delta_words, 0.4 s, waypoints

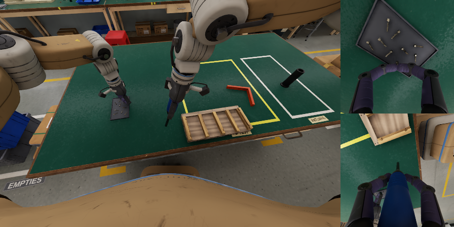R 3 349 240, -19 98 -3, -17 -6 -98, 25, tips 0 -20 146, 0 22 146. L -248 501 393, 0 100 0, -76 0 65, 0, tips 0 7 128, 0 -7 129. Base. Head 0 57. Camera 515, 0 84 54, 100 0 0

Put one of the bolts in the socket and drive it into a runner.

R up 1 close 14t500527488i500460477 L right 2 up 1 near 2 ccw 2t500499499i500504498
